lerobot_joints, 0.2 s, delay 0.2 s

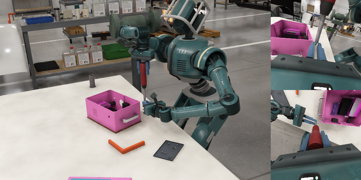R joints 116 0 -85 78 -65 100 51, 391 77 307, 0 0 -100, 50 -87 0, 35. L joints 53 60 -75 105 -19 50 -101, 392 87 132, -9 -99 -9, -100 9 0, 10. Torso joints 302. Base. Camera 1201 1392 833, -46 -80 -38, -86 51 -5
{"right_j1.pos": 116.5, "right_j2.pos": 0.1, "right_j3.pos": -85.3, "right_j4.pos": 77.9, "right_j5.pos": -65.1, "right_j6.pos": 99.6, "right_j7.pos": 50.9, "right_grip.pos": 32, "left_j1.pos": 53.1, "left_j2.pos": 60.0, "left_j3.pos": -74.6, "left_j4.pos": 105.5, "left_j5.pos": -18.7, "left_j6.pos": 49.5, "left_j7.pos": -100.8, "left_grip.pos": 9, "t1.pos": 301.6, "forward.pos": 0.0, "left.pos": 0.0, "turn_left.pos": 0.0}

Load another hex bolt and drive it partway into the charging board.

{"right_j1.pos": 117.8, "right_j2.pos": -0.3, "right_j3.pos": -84.3, "right_j4.pos": 76.0, "right_j5.pos": -64.2, "right_j6.pos": 101.2, "right_j7.pos": 50.1, "right_grip.pos": 0, "left_j1.pos": 53.8, "left_j2.pos": 60.9, "left_j3.pos": -75.5, "left_j4.pos": 105.2, "left_j5.pos": -17.7, "left_j6.pos": 50.4, "left_j7.pos": -101.7, "left_grip.pos": 9, "t1.pos": 302.7, "forward.pos": 0.1, "left.pos": 0.0, "turn_left.pos": 0.0}
